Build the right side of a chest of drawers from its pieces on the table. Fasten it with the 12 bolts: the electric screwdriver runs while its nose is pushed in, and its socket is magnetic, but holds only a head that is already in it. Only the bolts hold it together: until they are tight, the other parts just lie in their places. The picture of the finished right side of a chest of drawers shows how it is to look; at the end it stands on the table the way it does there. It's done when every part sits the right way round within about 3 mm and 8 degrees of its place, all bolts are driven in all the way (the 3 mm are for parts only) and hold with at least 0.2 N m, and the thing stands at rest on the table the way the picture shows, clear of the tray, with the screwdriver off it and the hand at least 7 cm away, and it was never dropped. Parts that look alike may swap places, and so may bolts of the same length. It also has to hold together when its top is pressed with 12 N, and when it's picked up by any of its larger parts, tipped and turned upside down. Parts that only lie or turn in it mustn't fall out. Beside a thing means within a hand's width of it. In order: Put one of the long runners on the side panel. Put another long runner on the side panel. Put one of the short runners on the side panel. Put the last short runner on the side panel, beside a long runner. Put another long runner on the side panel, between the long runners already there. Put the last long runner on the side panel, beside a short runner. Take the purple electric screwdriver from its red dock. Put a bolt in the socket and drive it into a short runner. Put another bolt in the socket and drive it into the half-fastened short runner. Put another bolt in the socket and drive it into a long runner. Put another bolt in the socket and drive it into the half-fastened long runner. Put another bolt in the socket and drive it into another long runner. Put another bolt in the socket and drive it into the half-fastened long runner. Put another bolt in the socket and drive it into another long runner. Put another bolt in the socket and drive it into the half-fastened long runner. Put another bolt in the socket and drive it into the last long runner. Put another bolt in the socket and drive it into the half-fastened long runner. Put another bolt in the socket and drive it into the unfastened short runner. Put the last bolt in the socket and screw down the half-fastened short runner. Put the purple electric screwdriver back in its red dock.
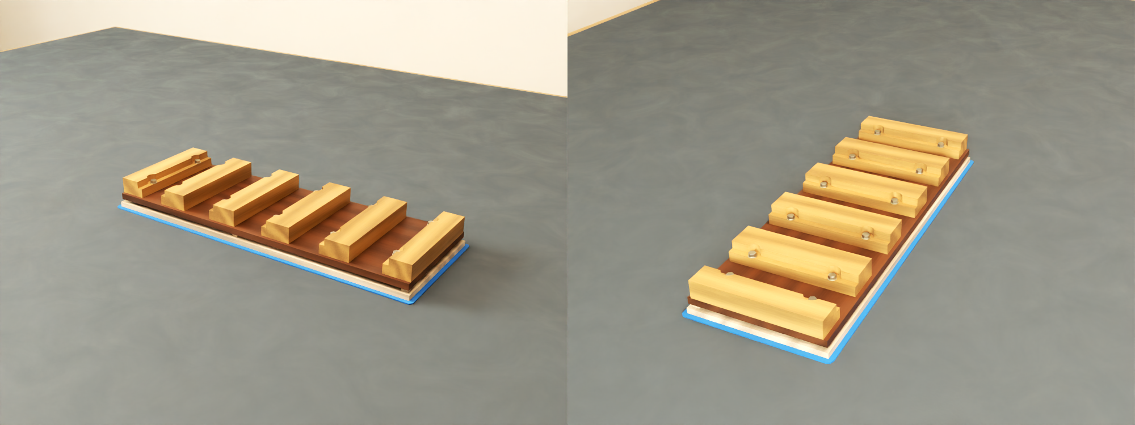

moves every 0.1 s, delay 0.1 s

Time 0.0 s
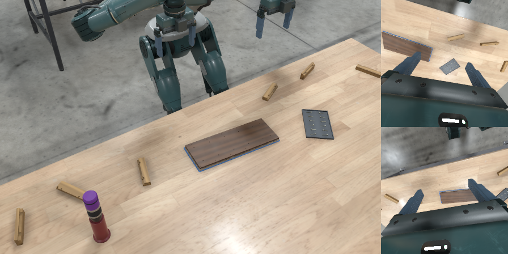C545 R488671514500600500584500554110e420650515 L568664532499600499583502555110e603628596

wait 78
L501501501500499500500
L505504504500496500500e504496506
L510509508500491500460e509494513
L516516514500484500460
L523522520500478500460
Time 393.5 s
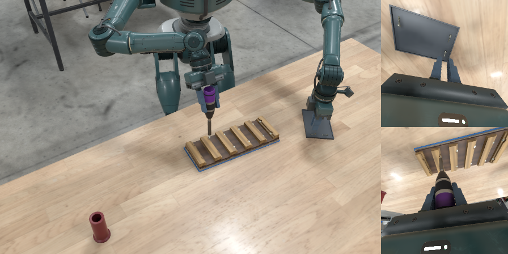C545 R516698472523588458588500548036e431661513 L607730486500600500495500400014e614645556

hold
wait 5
L500500500500500500497
R500502501 L500509500493501500496
R500506502 L499519500485502501509
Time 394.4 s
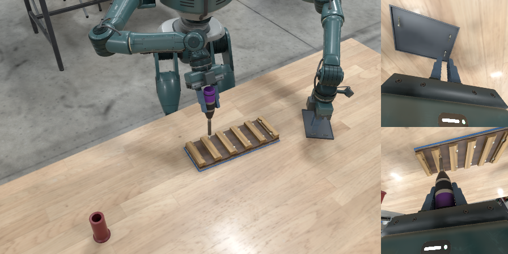C545 R516698472523588458588500548036e431661513 L607730486500600500495500400014e614645556

R500507502 L499520501487502501500
R500504500 L499513501494501501500
R499502499 L499507500
R499501500 L500505500500500500497
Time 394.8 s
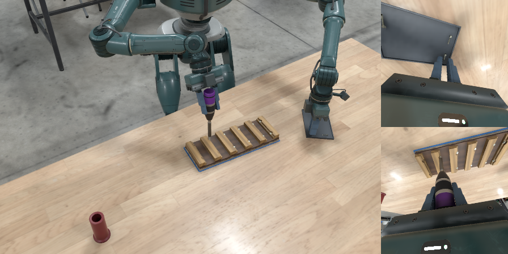C545 R516701472523588458588500547036e431662513 L606736486499599485493485401013e619646560

L500503501
R499501502 L500501502500500500497
L501500503
R500501501501500500500 L501500503502500500504
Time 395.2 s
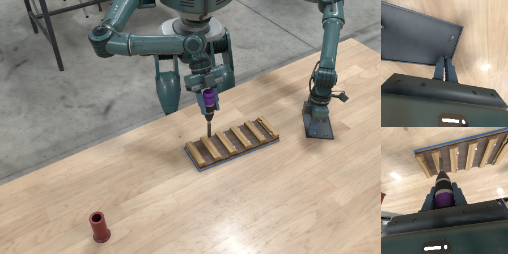C545 R516701472523588458588500548036e430663513 L606738486499599485493485401004e619647560

R502500497502500501500 L500501503505500500500
R503500495504500502500 L500501501509500499500
R503500494505500503500 L500502500510500499500
R503499495505500503500 L499502500509500499500
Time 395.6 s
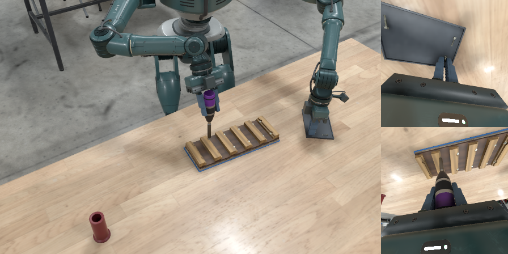C545 R517702471522589461588500547036e432663513 L607738487499600492493492401006e617648558

R502499496 L499502501
L499501501502500500500
R500499500
hold
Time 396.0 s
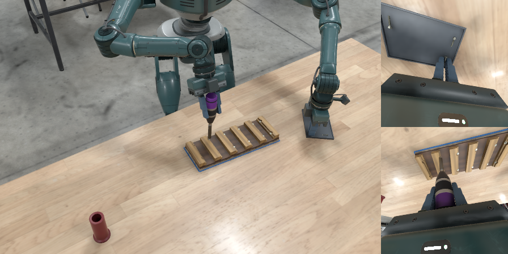C545 R517702470519592465588500547036e435662512 L606739487500600500493500400006e614650555

hold
L500501500
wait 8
L500501500500500500497
R500501501
R500502501
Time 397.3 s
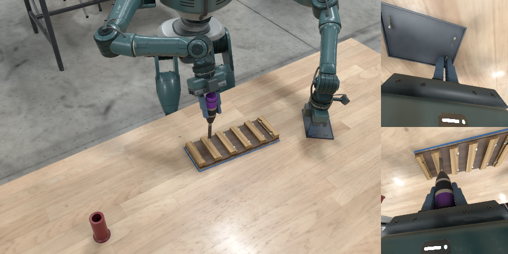C545 R517702470519592465588500547036e435662512 L606739487500600501493501400003e614650555

R500503500
R500502500
R500503500
R500503500
